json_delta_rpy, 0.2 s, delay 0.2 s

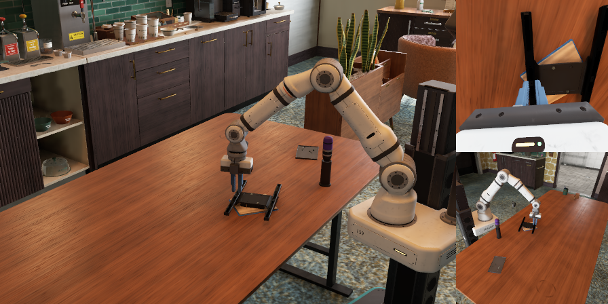R 372 -454 55, 0 1 -100, -59 81 1, 12. Base. Camera 1498 866 930, -59 -71 -39, -77 64 0

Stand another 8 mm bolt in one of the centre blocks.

{"arm": {"position": {"x": -36.3, "y": -14.0, "z": 4.0}, "rotation": {"roll": 1.7, "pitch": -1.3, "yaw": 6.5}}}
